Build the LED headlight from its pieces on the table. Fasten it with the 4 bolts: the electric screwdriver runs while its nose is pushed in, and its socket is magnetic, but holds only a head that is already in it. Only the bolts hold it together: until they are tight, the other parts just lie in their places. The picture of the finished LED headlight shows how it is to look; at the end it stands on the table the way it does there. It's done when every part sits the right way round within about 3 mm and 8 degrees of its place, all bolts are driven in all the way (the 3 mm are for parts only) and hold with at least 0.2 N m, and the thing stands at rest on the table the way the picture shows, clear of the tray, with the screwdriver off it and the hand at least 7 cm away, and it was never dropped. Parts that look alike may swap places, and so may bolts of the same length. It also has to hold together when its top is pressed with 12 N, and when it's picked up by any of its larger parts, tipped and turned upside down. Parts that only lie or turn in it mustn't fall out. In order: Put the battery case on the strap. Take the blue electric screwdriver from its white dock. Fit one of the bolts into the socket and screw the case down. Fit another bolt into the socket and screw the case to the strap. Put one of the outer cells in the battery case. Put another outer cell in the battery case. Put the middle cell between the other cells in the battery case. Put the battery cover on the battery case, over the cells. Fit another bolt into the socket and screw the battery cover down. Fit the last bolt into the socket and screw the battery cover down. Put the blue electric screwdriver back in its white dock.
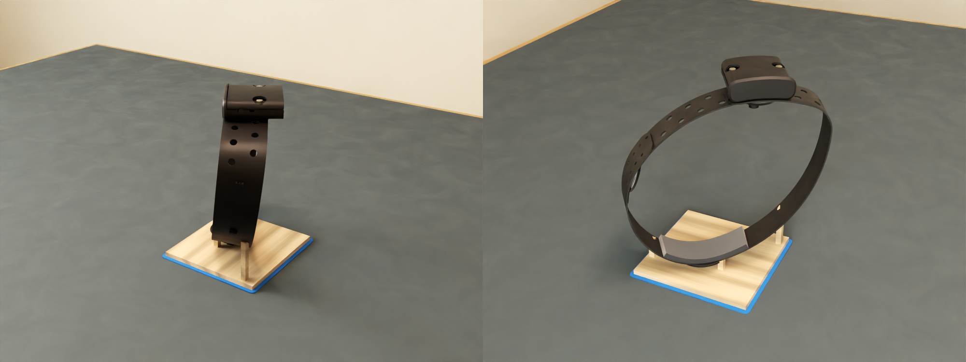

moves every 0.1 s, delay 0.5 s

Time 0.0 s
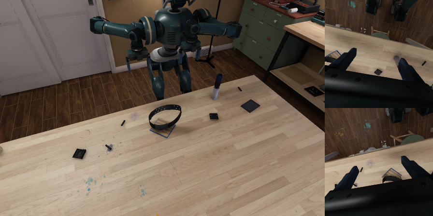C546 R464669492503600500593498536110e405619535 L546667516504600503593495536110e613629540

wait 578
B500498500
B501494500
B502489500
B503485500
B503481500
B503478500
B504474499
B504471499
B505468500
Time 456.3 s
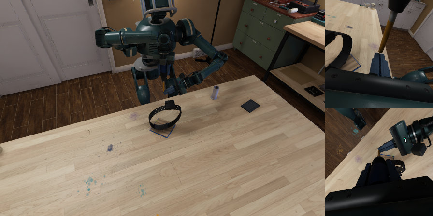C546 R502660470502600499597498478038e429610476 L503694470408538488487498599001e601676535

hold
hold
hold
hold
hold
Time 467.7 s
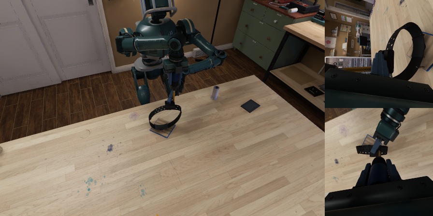C546 R514652438503600500596498527038e454617473 L509685437459537417517593533000e594667525

L501501500
hold
hold
hold
hold
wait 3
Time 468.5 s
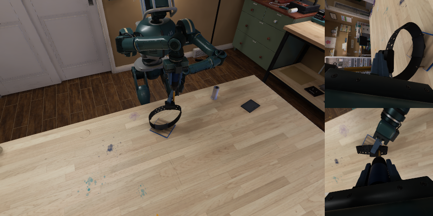C546 R514652438503600500596498527038e454617473 L509685437459537417517593533000e595667525

hold
hold
hold
hold
hold
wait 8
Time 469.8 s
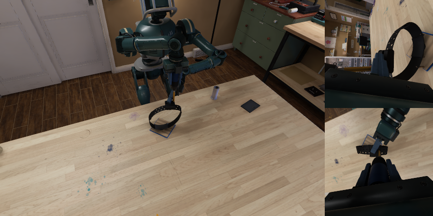C546 R514652438503600500596498527038e454617473 L509685437459537417517593533000e595667525

hold
hold
hold
hold
hold
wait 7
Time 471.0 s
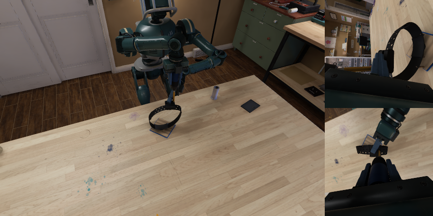C546 R514652438503600500596498527038e454617473 L509685437459537417517593533000e595667525

hold
hold
hold
hold
hold
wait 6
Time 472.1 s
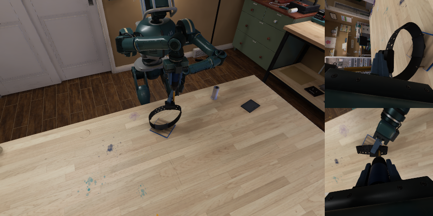C546 R514652438503600500596498527038e454617473 L509685437459537417517593533000e595667525

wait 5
R501501500
R502503500
hold
hold
hold
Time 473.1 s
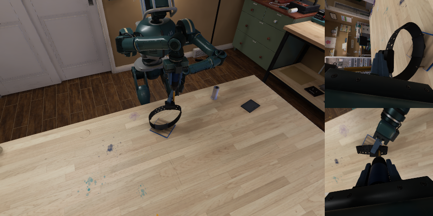C546 R514652438503600500596498527038e454617473 L509685437459537417517593533000e595667525

R500499501
hold
R500499500
hold
hold
hold
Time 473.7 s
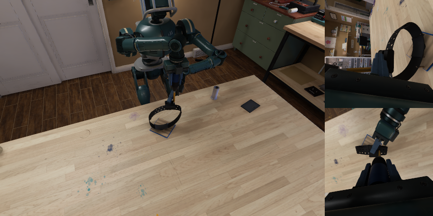C546 R515653438503600500596498527038e454617473 L509685437459537417517593533000e595667525

hold
R500500500
R500501500
R499502500
R499502500
R500502500
R500502500
R500502500
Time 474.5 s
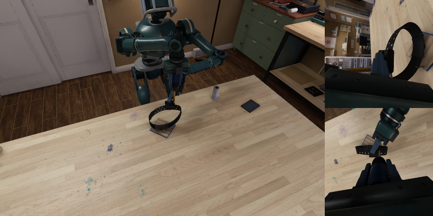C546 R515653438503600500596498527038e454617473 L509685437459537417517593533000e595667525

R500502500
R500502500
R500502500
R500501500
hold
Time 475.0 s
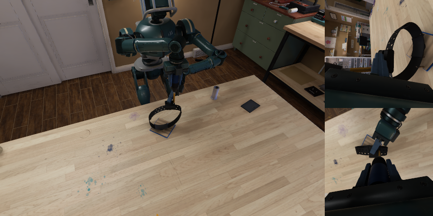C546 R515655438503600500596498527038e453618472 L509685437459537417517593533000e595667525

R500499500 L500500500
hold
hold
hold
hold
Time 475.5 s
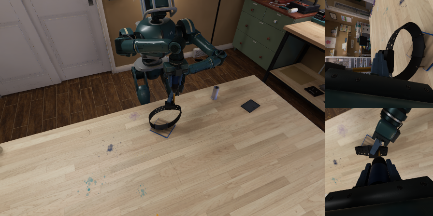C546 R515655438503600500596497527038e453618472 L509685437459538417517593533000e595667525

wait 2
R500502500
R500503500
R500505500
R500505500
R500505500
R500505499
R500505499
R500505499
R500505500
R500506500
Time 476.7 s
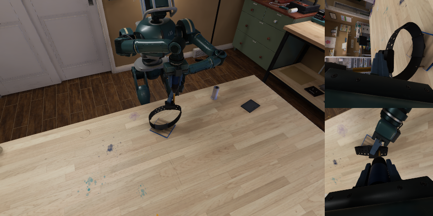C546 R515656439503600499596498527038e452619472 L509685437459538417517593533000e595667525

hold
hold
hold
R500506499
hold
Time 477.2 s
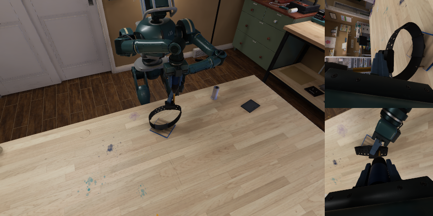C546 R515656439503600499596498527038e452619472 L509685438459538417517593533000e594667525

hold
hold
R500506499
hold
hold
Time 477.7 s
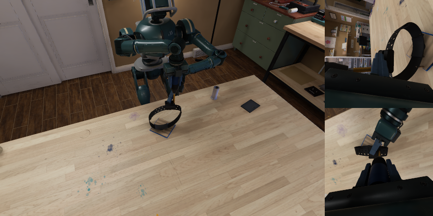C546 R515657439503600499596497527038e452619472 L509685438459538417517593533000e594667525

hold
R500506500
hold
R500506499
hold
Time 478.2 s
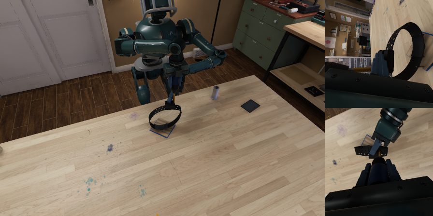C546 R515657439503600499596497527038e452619472 L509685438459538417517593533000e594667525

R500506499
hold
hold
hold
R500506499
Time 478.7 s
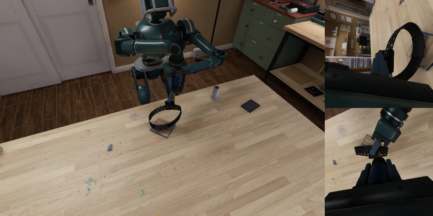C546 R515657439503600500596497527038e452619472 L509685438459538417517593533000e594667525

hold
hold
R500506499
hold
hold
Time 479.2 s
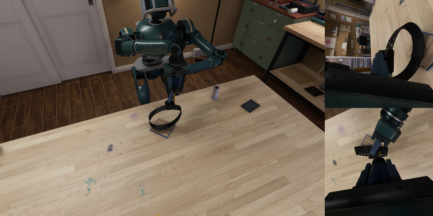C546 R515657439503600499596498527038e452619472 L509685438459538417517593533000e594667525

R500506500
hold
R500506499
R500506499
hold
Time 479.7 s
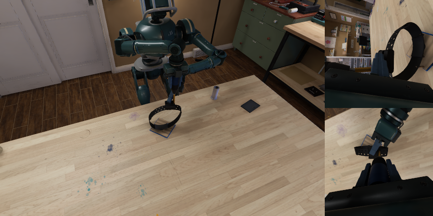C546 R515657439503600500596498527038e452619472 L509685438459538417517593533000e594667525

hold
hold
hold
hold
hold
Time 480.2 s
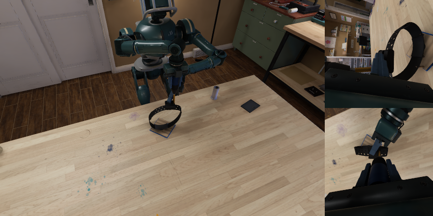C546 R515657439503600499596498527038e452619472 L509685438459538417517593533000e594667525

R500504500
R500500500
R500495500
R500493501
R500488501
R500480501
R500483500
R500492500
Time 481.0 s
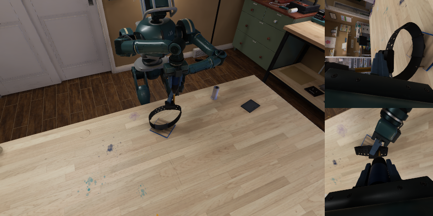C546 R515656439503600500596498527038e452619472 L509685437459538417517593533000e595667525

R500497500
hold
hold
hold
hold
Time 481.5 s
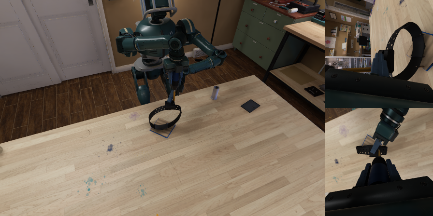C546 R515651439503600500596498527038e454617473 L509685437459538417517593534000e595667525

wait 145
R500498500
R500490500 L500496501
R500481501 L501491502
R500475501 L504486507
R500476501 L507484513
R501484500 L508484516
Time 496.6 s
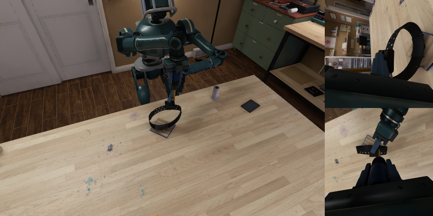C546 R515650439503600500596498527038e454616473 L509685437459538417517593533000e595667525

R500493500 L507484516
L504490511
hold
hold
hold
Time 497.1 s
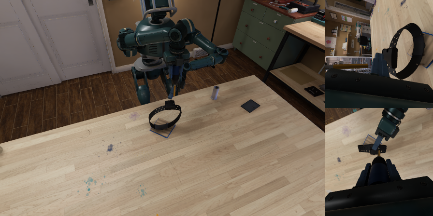C546 R515640439503600500596497527038e459613476 L512678442459538417517593534000e598663527

hold
B500502500
B500506500
B500513500
B500520499
B500526499
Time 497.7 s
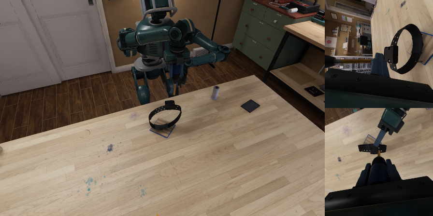C546 R515640439503600500596498527038e459612476 L513676445459538417517593534000e600662529

B500531499
B500533500
B500535499
B500535499
B500533499
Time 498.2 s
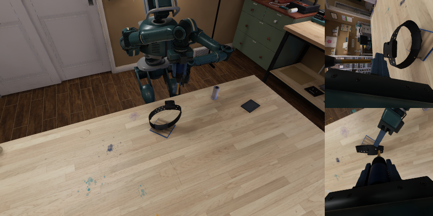C546 R522640441503600500596497527038e466613479 L520676448459538417517593534000e607662531

B500529500
B500525500
B500520499
B500513499
B500506500
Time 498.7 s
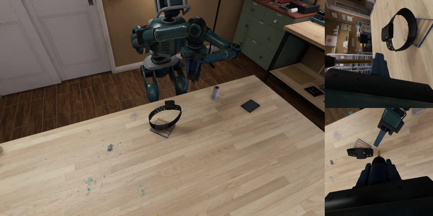C546 R539640448503600500596498526038e482613486 L536676454458538417517593533000e624662538

R499499500
hold
hold
hold
hold
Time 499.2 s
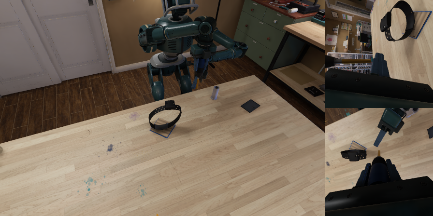C546 R547640451502600500596498526038e491612489 L545676457458538417517593533000e632662541

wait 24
L502501500501500500514
L515507502505499499512
L531514504509497497500
L542519506512496496500
L546521507514496496500
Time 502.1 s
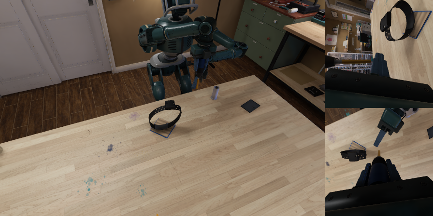C546 R547640451503600500596498526038e491613489 L545676457458538417517593533000e632662541

L547522507515496496500
L548523507516496496500e515481519
Re500500500 L549523508516496495500
L549521508515496495500
L549521508515496496500
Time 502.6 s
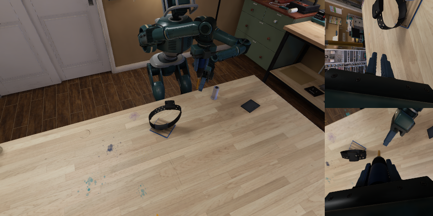C546 R547640451503600500596497526038e491613489 L561683460464553423519585549012e640656548

L549518507515496496500
L549520509516496496500e505493509
Re500500500 L550521509516496495500
L550521509515496495500
L549521509515496496500
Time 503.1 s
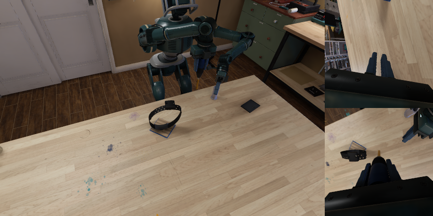C546 R547640451503600500596497526038e491613489 L586694464474575438521566572012e647650558

L548518509515495496500
L548520510515496495500e497498495
L548520510515496495500
L548518510515496495500
L548518510516496495500
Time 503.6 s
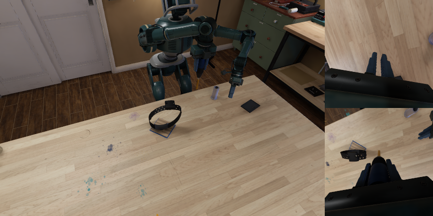C546 R547640451503600500596498526038e491613489 L613704469484590460519542589012e649649561

L547517509515496495500
L545519509514496496500
L541521509512496496500
L528523506508497497500
L514523502504499498500
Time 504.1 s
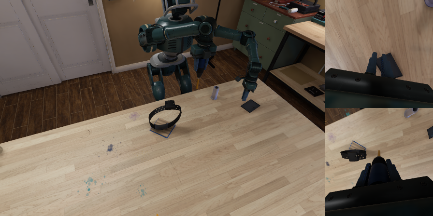C546 R547640451503600500596498526038e490612489 L638714474494599486515514598012e646650557

L504515500
L501505499500500499500
L500500500
L500500500
hold
